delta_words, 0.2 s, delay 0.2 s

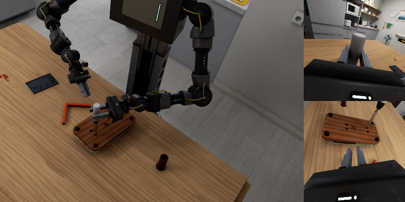R -140 1126 1025, 49 55 -68, -55 -41 -73, 16. L -82 1020 821, -92 3 -40, -40 0 92, 30. Base. Camera 1250, 13 73 67, 99 -17 0

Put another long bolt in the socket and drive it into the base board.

R right 0 L right 1 down 7 tipaway 0 close 30 B500500500
